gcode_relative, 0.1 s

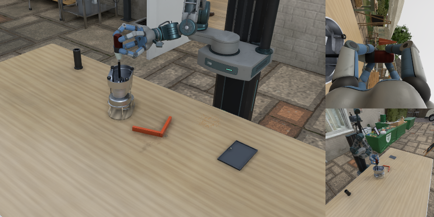R 605 -213 314, 93 -36 -1, -24 -65 72, 50, tips 0 -34 156, 33 0 156, 0 35 156, -34 0 156. Base. Camera 1612 739 888, -68 -49 -54, -60 80 3

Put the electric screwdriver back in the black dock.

G91 G1 X0.0 Y-0.1 Z2.7 A0.0 B0.0 C0.0 S34.3
M100 (middle) 0.0 0.3 -0.9
